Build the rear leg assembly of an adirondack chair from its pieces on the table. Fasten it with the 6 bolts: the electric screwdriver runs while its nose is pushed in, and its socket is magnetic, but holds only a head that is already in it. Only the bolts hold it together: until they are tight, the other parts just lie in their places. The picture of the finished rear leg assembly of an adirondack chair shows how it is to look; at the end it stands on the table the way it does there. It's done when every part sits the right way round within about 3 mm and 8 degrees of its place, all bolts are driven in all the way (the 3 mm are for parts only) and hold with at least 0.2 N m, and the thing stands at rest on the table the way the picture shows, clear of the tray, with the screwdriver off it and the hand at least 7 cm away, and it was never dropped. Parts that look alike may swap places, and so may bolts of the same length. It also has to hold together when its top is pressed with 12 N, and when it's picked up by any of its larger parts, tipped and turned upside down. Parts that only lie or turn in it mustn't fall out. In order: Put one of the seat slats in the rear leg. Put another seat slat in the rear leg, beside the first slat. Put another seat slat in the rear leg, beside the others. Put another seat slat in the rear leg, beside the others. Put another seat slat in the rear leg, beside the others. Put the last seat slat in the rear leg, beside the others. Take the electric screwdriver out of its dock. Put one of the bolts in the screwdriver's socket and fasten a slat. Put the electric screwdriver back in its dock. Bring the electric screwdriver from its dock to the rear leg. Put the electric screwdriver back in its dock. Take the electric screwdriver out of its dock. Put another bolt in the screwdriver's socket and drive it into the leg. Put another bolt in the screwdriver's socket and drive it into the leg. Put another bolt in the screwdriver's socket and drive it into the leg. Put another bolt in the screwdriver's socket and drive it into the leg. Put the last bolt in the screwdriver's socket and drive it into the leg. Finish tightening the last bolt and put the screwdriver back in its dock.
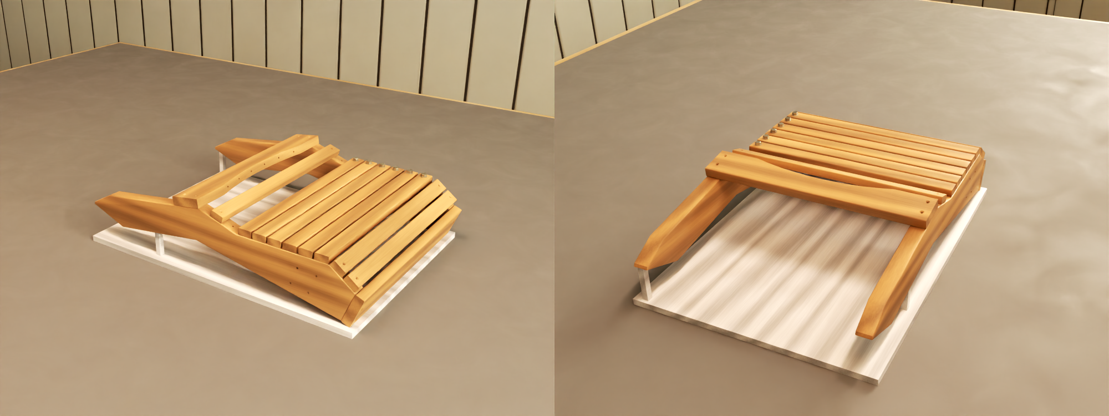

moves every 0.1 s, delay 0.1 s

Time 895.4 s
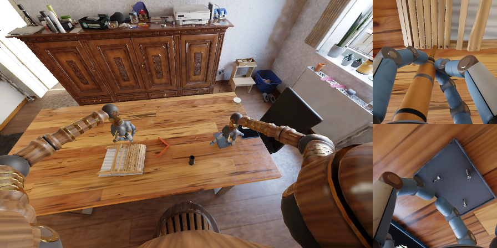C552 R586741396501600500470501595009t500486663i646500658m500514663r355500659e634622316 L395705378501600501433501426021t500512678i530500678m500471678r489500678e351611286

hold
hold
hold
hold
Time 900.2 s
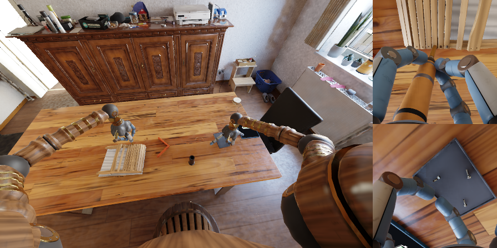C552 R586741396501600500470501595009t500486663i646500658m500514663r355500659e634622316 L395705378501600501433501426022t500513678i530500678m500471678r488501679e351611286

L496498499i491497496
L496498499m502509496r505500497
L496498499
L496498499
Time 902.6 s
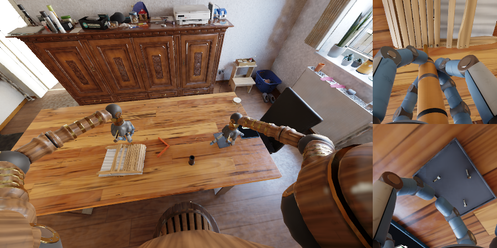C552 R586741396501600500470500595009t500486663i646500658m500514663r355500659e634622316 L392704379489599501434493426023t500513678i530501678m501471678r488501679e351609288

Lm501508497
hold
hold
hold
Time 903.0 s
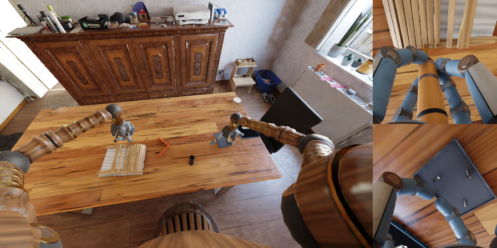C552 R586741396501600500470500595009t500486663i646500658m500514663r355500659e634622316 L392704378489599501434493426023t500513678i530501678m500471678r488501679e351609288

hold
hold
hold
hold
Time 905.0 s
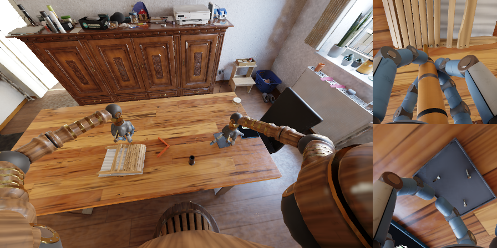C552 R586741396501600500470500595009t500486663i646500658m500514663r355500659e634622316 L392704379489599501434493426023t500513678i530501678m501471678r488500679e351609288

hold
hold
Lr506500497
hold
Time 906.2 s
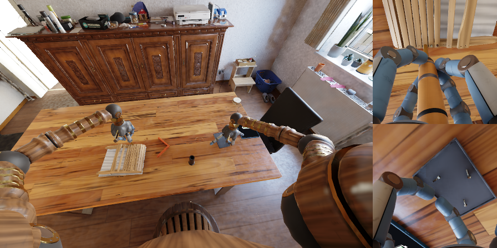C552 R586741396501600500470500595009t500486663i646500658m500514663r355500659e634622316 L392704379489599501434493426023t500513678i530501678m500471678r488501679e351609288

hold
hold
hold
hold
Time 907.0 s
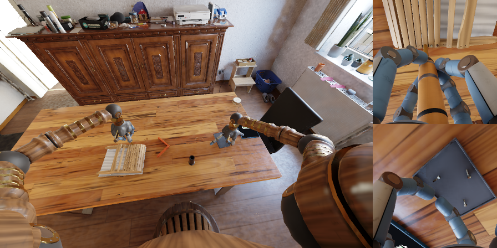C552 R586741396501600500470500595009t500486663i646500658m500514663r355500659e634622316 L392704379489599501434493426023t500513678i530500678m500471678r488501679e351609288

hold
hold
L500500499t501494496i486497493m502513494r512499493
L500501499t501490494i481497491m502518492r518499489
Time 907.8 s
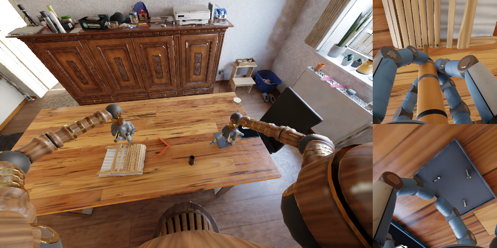C552 R586741396501600500470500595009t500486663i646500658m500514663r355500659e634622316 L392705379489599501434493426021t500512678i530501677m501471678r489500679e351609289

Lt500501500i501500500m500499500r499500500
Lt500502500i502499500m500498500r498500500
Lt500502499i502499499m500498499r498500499
Lt500503500i503499500m500497500r497500500
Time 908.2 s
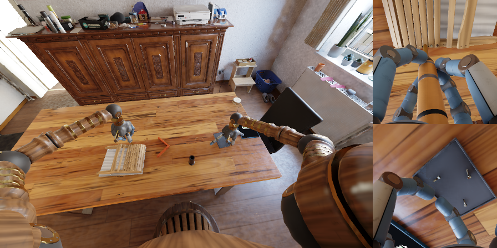C552 R586741396501600500470500595009t500486663i646500658m500514663r355500659e634622316 L392705379489599501434493426026t500515678i532501678m500469678r487500679e351609289

Lt500514500i511499500m500491500r486500500
Lt500517501i512500501m500489501r481500501
Li508500501m500493501
Li502500500m500498500r491500500
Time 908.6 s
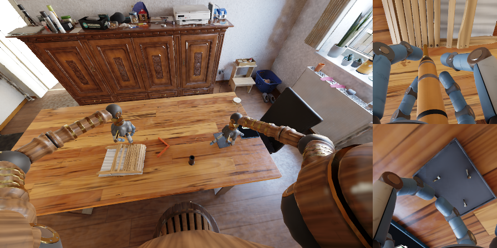C552 R586741396501600500470500595009t500486663i646500658m500514663r355500659e634622316 L392705379489599501434493426049t500529679i542500678m500460679r473500679e351609289

Li498500500m500502500
Li497500500m500504500
Li496500500m500505500
L501500498500500499500i496500500m500505500
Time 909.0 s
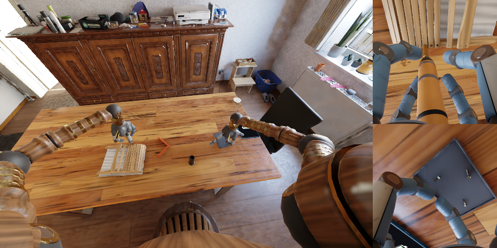C552 R586741396501600500470500595009t500486663i646500658m500514663r355500659e634622316 L392705379489599501434493426051t500532679i541500678m500462679r467500679e351609289

L502500498500500498500i495500500m500505500
L502500499500500497500i495500500
L502500499500500497500i495500500
L502500499500500497500
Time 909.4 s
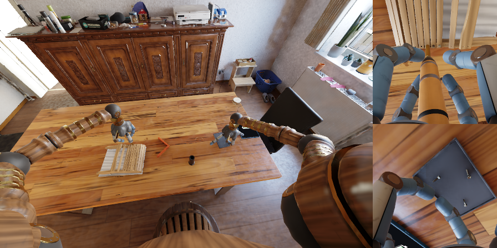C552 R586741396501600500470500595009t500486663i646500658m500514663r355500659e634622316 L393705379492600501433495426046t500532679i536500678m500467679r467500679e351610288

L502501499500500497500
L502501499500500497500
L502500499500500497500
L502500499500500497500
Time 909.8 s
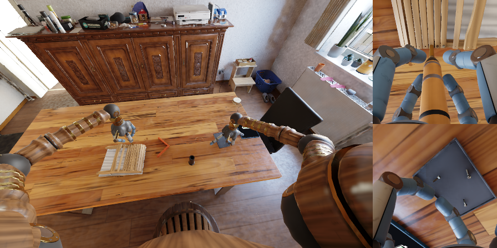C552 R586741396501600500470500595009t500486663i646500658m500514663r355500659e634622316 L394705379497600501433498426045t500532679i533500678m500467679r467500679e351611287

L501500499500500497500
L501500498500500498500e500499502
L500501498500500499500
L500500499
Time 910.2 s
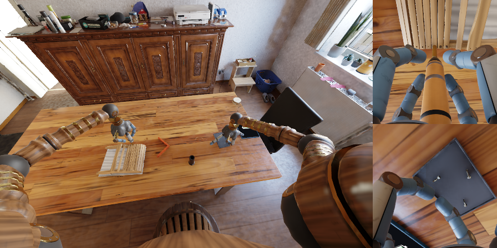C552 R586741396501600500470500595009t500486663i646500658m500514663r355500659e634622316 L395705379500600501433500426045t500532679i533500678m500467679r467500679e351611286

hold
Lt500496500i498500500m500504500r503500500
Lt500495500i496500500m500505500r504500500
Lt500495500m500505500r504500500
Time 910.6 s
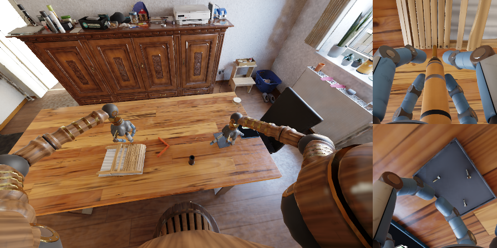C552 R586741396501600500470500595009t500486663i646500658m500514663r355500659e634622316 L395704379500600501433501426042t500530679i532500678m500469679r468500679e350611286

Lt500495500i496500500m500506500r505500500
Lt500495500i496500500m500506500r505500500
Lt500495500i496500500m500506500r505500500
Lt500495500i496500500m500506500r505500500
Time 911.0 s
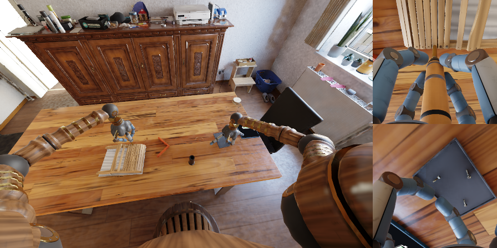C552 R586741396501600500470500595009t500486663i646500658m500514663r355500659e634622316 L395704379500600501433501426029t500524679i527500679m500476679r474500679e350611286

Lt500500499i496500500m500501499r505500500
Lt500500499i496500500r500499500
Li495500500
Lt500498500i499500500m500503499r503500499
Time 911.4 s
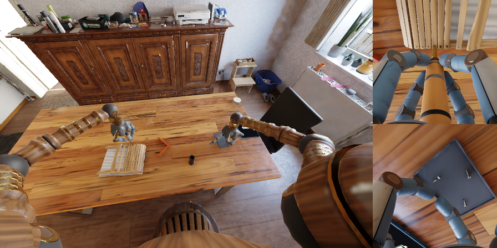C552 R586741396501600500470500595009t500486663i646500658m500514663r355500659e634622316 L395704379500600501433501426028t500524679i524500679m500476679r476500679e350611286

Lt500493497i493500496m500511495r511500495
Lt500489494i486500492m500518491r518500491
Lt500486493i482500490m500521489r521500489
Lt500487493
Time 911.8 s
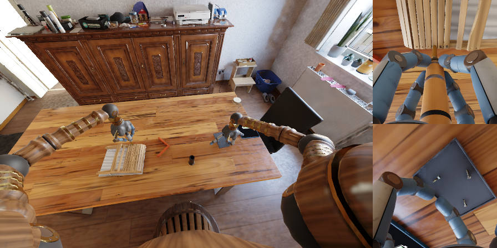C552 R586741396501600500470501595009t500486663i646500658m500514663r355500659e634622316 L395705379500600501433501426025t500522679i522500678m500478679r478500679e350611286

L500500499
hold
hold
hold
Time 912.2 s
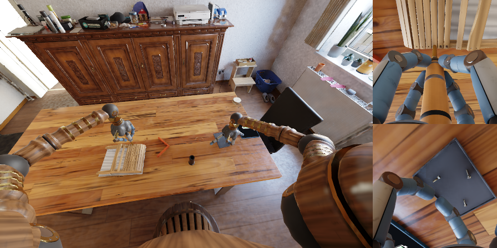C552 R586741396501600500470500595009t500486663i646500658m500514663r355500659e634622316 L395705379500600501433501426024t500522679i522500678m501478679r478500679e350611286

Lm499519489
hold
Lm499519490
Li482499490
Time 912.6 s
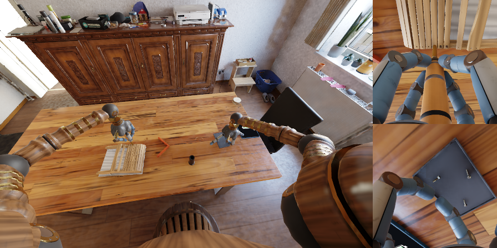C552 R586741396501600500470500595009t500486663i646500658m500514663r355500659e634622316 L395705379500600501433501426024t500522679i522500678m501478679r478500679e350611286

hold
hold
hold
hold
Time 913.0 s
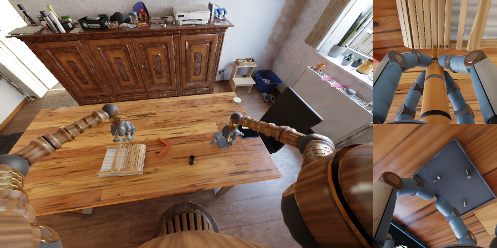C552 R586741396501600500470500595009t500486663i646500658m500514663r355500659e634622316 L395705379500600501433501426024t500522679i522500678m501478679r478500679e350611286

Lm498519490
hold
hold
hold
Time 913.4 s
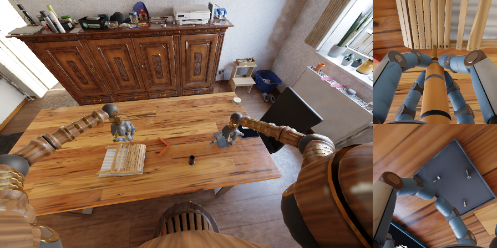C552 R586741396501600500470500595009t500486663i646500658m500514663r355500659e634622316 L395705379500600501433501426024t500522679i522500678m500478679r478500679e350611286

hold
hold
hold
hold
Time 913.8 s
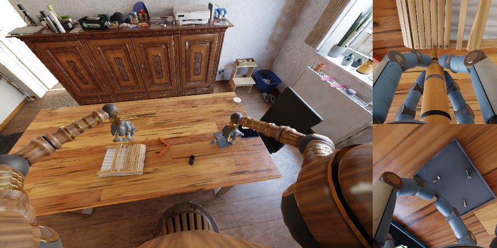C552 R586741396501600500470500595009t500486663i646500658m500514663r355500659e634622316 L395705379500600501433501426024t500522679i522500678m500478679r478500679e350611286

Lr519501490
hold
hold
hold
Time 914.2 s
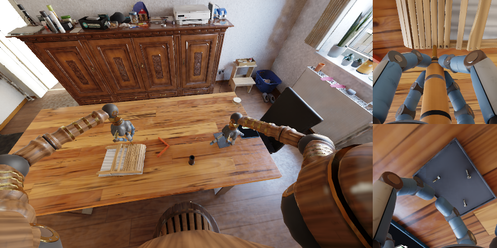C552 R586741396501600500470500595009t500486663i646500658m500514663r355500659e634622316 L395705379500600501433501426024t500522679i522500678m500478679r478500679e350611286

hold
hold
hold
hold
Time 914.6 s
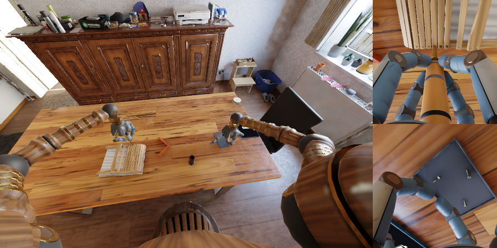C552 R586741396501600500470500595009t500486663i646500658m500514663r355500659e634622316 L395705379500600501433501426024t500522679i522500678m500478679r478500679e350611286

hold
hold
hold
hold
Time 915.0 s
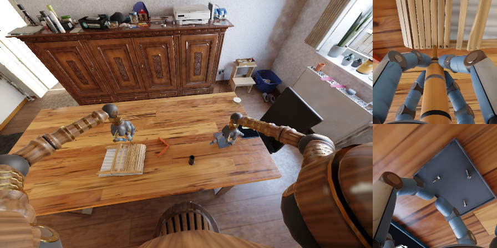C552 R586741396501600500470500595009t500486663i646500658m500514663r355500659e634622316 L395705379500600501433501426024t500522679i522500678m500478679r478500679e350611286

hold
hold
hold
hold
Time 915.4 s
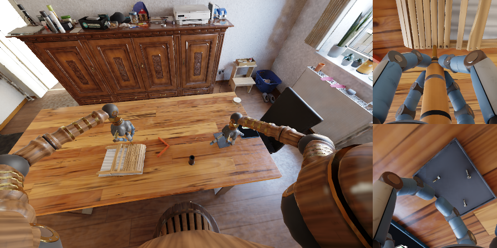C552 R586741396501600500470500595009t500486663i646500658m500514663r355500659e634622316 L395705379500600501433501426024t500522679i522500678m500478679r478500679e350611286

hold
hold
hold
hold
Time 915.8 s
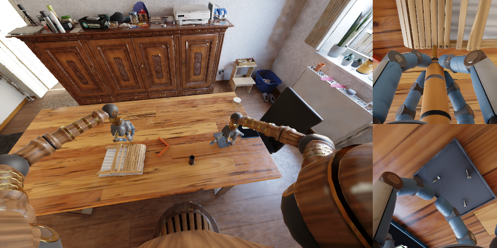C552 R586741396501600500470500595009t500486663i646500658m500514663r355500659e634622316 L395705379500600501433501426024t500522679i522500678m500478679r478500679e350611286

hold
hold
hold
hold
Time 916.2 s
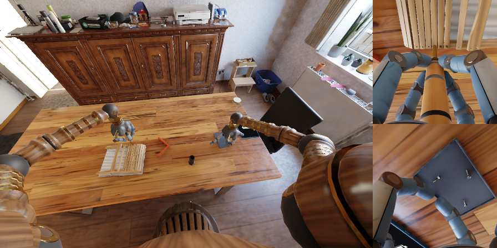C552 R586741396501600500470500595009t500486663i646500658m500514663r355500659e634622316 L395705379500600501433501426024t500522679i522500678m500478679r478500679e350611286

hold
hold
hold
hold
